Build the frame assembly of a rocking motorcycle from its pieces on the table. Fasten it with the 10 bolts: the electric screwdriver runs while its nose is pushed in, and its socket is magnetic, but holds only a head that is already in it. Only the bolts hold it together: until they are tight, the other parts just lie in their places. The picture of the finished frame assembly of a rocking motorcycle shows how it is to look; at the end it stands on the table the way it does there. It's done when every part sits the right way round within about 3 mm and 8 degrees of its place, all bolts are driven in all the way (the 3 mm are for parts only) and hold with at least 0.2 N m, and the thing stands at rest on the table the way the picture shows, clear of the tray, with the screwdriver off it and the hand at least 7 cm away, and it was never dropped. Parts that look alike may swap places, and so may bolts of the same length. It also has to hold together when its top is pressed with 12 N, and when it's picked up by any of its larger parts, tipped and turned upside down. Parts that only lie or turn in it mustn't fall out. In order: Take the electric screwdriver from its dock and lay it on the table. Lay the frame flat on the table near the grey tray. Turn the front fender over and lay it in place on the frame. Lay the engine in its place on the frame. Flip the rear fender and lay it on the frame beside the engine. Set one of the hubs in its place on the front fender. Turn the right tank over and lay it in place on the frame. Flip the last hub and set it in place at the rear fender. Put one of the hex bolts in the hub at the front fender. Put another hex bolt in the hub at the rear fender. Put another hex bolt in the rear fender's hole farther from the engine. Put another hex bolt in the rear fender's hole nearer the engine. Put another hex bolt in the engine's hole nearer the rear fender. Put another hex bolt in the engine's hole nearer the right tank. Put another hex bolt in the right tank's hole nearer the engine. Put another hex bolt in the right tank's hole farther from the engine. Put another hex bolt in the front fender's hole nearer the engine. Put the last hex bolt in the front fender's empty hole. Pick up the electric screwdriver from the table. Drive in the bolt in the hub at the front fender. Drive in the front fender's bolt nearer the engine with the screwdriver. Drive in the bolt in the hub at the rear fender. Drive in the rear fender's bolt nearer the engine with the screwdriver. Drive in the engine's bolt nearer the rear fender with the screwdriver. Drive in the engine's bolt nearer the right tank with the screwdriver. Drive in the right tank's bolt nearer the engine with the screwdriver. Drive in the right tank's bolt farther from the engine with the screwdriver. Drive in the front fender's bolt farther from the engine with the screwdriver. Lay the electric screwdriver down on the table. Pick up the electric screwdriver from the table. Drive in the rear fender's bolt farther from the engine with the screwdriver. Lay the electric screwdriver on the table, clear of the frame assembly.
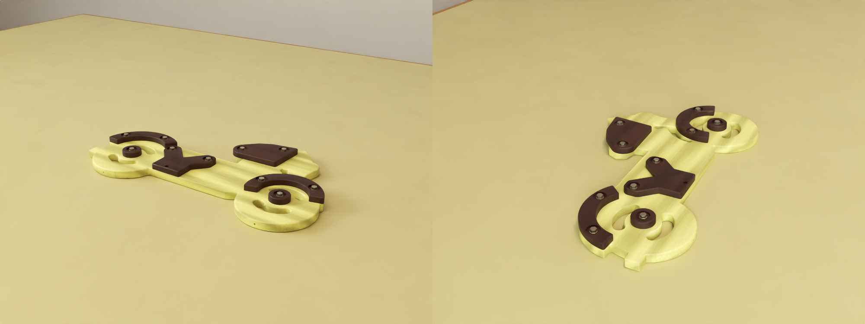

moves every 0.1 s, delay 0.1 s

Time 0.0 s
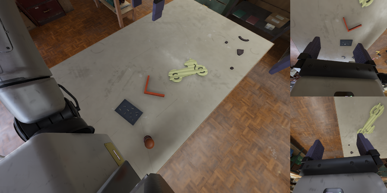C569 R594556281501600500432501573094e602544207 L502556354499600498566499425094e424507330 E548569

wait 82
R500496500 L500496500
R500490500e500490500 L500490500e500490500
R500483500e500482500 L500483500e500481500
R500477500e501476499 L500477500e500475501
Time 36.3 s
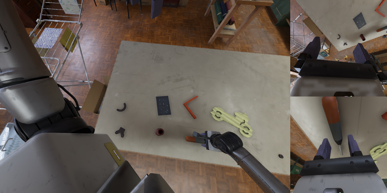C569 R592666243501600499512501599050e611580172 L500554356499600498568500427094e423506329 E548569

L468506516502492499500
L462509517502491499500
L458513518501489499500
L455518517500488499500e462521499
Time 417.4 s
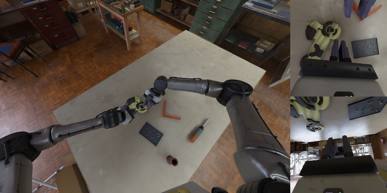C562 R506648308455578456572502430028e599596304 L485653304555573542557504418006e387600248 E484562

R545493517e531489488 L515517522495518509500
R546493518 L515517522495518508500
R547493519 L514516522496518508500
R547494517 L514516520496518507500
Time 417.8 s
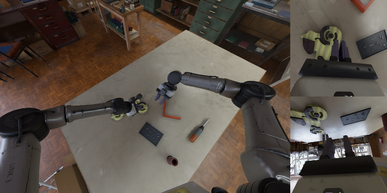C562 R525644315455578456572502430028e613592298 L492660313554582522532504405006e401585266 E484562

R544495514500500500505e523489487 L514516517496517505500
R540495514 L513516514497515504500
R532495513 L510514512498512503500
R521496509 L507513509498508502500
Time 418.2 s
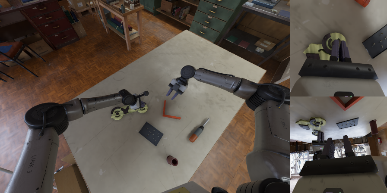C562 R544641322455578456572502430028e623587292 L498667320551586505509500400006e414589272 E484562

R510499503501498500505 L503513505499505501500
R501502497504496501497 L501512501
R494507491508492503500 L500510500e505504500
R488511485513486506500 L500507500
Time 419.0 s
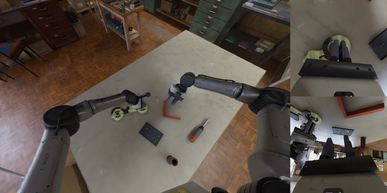C562 R541649314459584466588528462030e626589289 L499674322550587500502499400006e421597273 E484562

R480517475520473505500
R480518474520472504500e491508505
R480518474520472503500
R480517474520472503500
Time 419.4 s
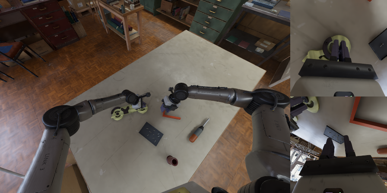C562 R533657304465591477592538510030e624593290 L499674322550587500502499400006e421597273 E484562

R480517474519472503500
R481517475519472502500
R481517476519472500500
R481517476519472499500
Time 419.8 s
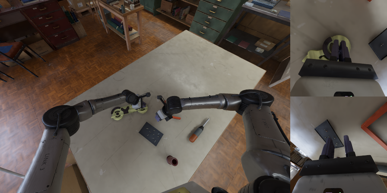C562 R523665293469595492573529562030e615600293 L499674322550587500502499400006e421596273 E484562

R481517476518472498500
R483518476517472497500
R485519479515475496500
R487520484511481496500
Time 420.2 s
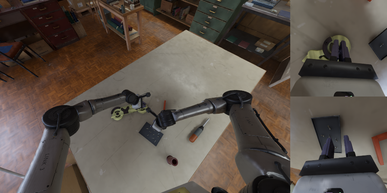C562 R516672285474596503546510588030e607606296 L499674322550587500502499400006e421597273 E484562

R491520490507488498500
R496517495503494499500
R500512499
R500506500
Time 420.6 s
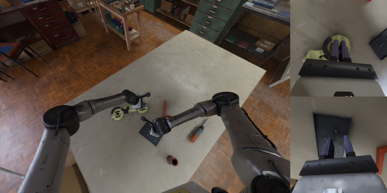C562 R513680281476597508531500595030e599612297 L499674322550587500502499400006e421597273 E484562

hold
hold
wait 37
R500500500500500500479 L500501500
L500502501
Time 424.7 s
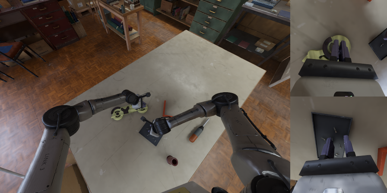C562 R513680281476597508532501595030e599612297 L499674322550587500502499400006e421597273 E484562

L500503501
L500503500
L500502500
R500502500 L500502500
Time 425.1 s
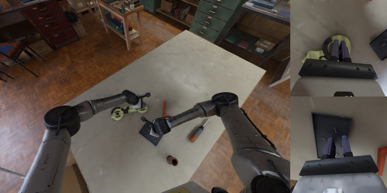C562 R513680281476597508532501595017e599612297 L499675322550587500502499400006e421597273 E484562

R500504500 L500502500
R500506499 L500502500
R500505499 L500502501
R500504500
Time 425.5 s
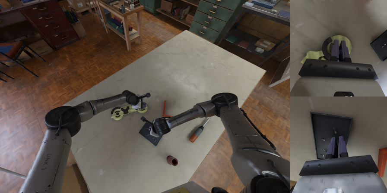C562 R513682281476597508532501595008e599613296 L499676322550587500502499400006e422598273 E484562

R500503501
hold
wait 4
R500501500500500500492
L500500499
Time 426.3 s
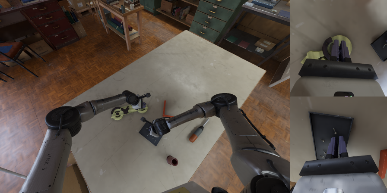C562 R513683281476597507532501595008e599613296 L499676322550587500502499400006e422598273 E484562

hold
L500501499
L500501500
hold
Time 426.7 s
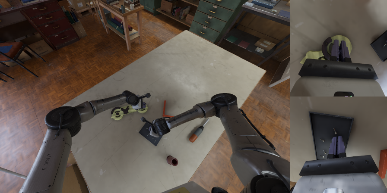C562 R513683281476597507532501595002e599613296 L499677322550587500502499400006e422598273 E484562

hold
L500501500
hold
L500500499
L500500499
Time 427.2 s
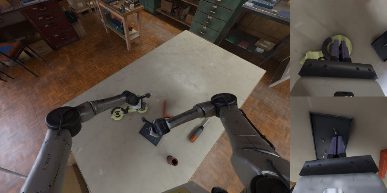C562 R513683281476597507532501595002e599613296 L499677322550587500502499400006e422599273 E484562

L500501500
L500502501
hold
hold
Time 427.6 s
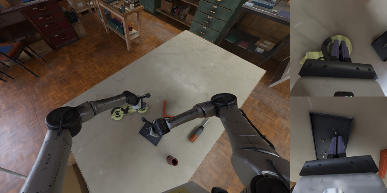C562 R513683281476597507532501595002e599613296 L499677322550587500502499400006e422599272 E484562

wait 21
L500501500500500500514
L500501500500500500507
hold
hold
hold
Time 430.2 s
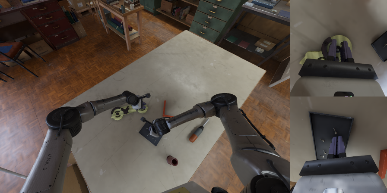C562 R513683281476597507532501595002e599613296 L499677322550587500502499400020e422599272 E484562

hold
hold
L500496500
L500490500
L495481499
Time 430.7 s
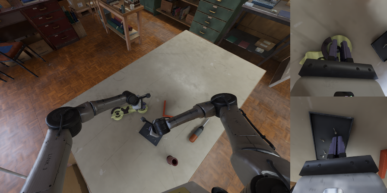C562 R513683281476597507532501595002e599613296 L499677322550587500502499400013e422599272 E484562

L487473496e482477500
L474473491
L462479485
L454485482
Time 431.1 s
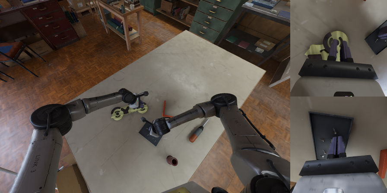C562 R513683281476597507532501595002e599613296 L494667320550587501502499400013e414591272 E484562

L452486482e458485478
R500496499 L452485482
R500490499 L452484481
R498483502496504500500 L453484482e464487470
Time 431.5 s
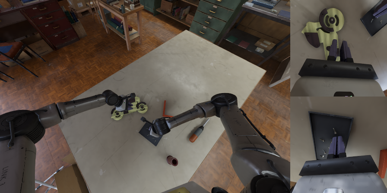C562 R513682281476597507532501595002e599613296 L474660313550587501503499400013e396584262 E484562

R495478505492509500500 L454485483
R491478510486516500500 L454486484
R487483513480522499500 L455487483
R485486514477526497500 L454487481e473489466
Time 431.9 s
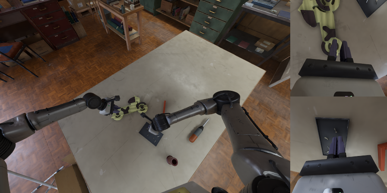C562 R511674283476597497548515587002e598608299 L451653304550587500503499400013e377579244 E484562

R484487515477527495500e487496508 L452486481
R484486516477527493500 L452486481
R484486517477526491500 L453486482
R485487516476526489500 L455488482
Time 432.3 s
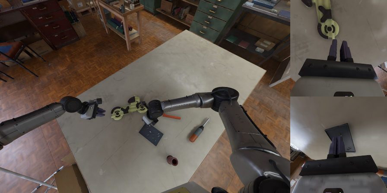C562 R504668289478594472578534552002e592607302 L431647296550587500502499400013e368574229 E484562

R485485515477525489500 L458486483
R485485516478525487500 L467489487
R485486516478524485500 L479493491
R486487515479522485500 L494496496500498501500
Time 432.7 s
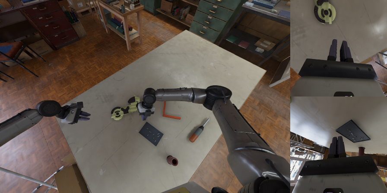C562 R498661295480584449596528508002e583607304 L415642290550587500502499400013e363573217 E484562

R486487514481519484500 L507498500500495501500
R489490510485514487500 L521500502500490501500e501495505
R493493507490509491500e486497503 L533500504501484502500
R498497504495505495500 L542499504502480502500
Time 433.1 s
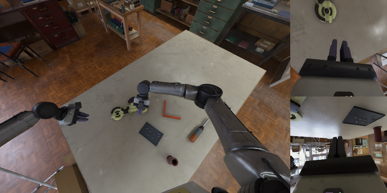C562 R493655300481573434598506479002e575606306 L420640290548588506513499401013e363570218 E484562

L547500503503478501500
R500501500 L547502503503477499500e507502519
Re500500501 L547501503503477498500e508515518
L546500504504478497500e509530517
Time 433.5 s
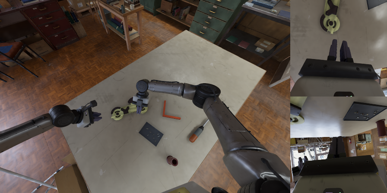C562 R492654300481571433597502476002e575606306 L437641291543588522540503409013e365569224 E484562

R500499500500500500500 L547499505505477497500
L547501505505476496500
L547499504505475495500
L547499504505475495500
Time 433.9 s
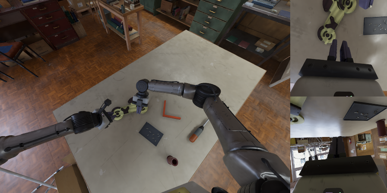C562 R492655300482571432597502476002e575606306 L457641293536584541568506427013e371582234 E484562

L546499504506476494500
L546499504507477493500
L544500504507480493500
L539502505506483493500
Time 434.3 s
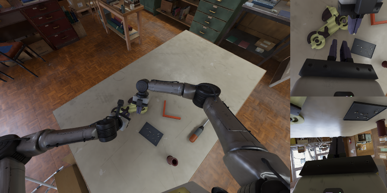C562 R492655300482571432597502476002e575606306 L479640295524576560591504459013e390604250 E484562

L529506508505488495500
L517509509503493497500e522515509
L508510509
L502508507
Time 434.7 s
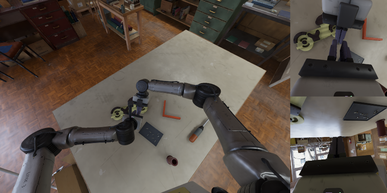C562 R492655300482571432597502476002e575606306 L489643298519571568596500474013e400611254 E484562

L501504504500500500500
hold
hold
hold
